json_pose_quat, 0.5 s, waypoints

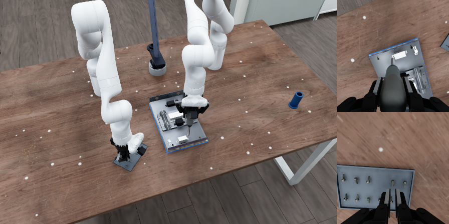R 522 -304 49, 0 0 -100, 73 -69 0, 8. L 506 -12 204, 0 0 -100, -34 -94 0, 34. Camera 1131 -337 1096, -58 21 -78, 32 95 1
{"right": {"position": [0.522, -0.304, 0.049], "rotation": [0.002, -0.918, -0.397, 0.000], "gripper": 0.008}, "left": {"position": [0.506, -0.012, 0.204], "rotation": [0.001, -0.985, 0.174, 0.001], "gripper": 0.034}}

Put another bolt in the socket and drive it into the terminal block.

{"right": {"gripper": 0.009}, "left": {"position": [0.507, -0.013, 0.191], "rotation": [0.001, -0.985, 0.174, 0.000], "gripper": 0.000}}
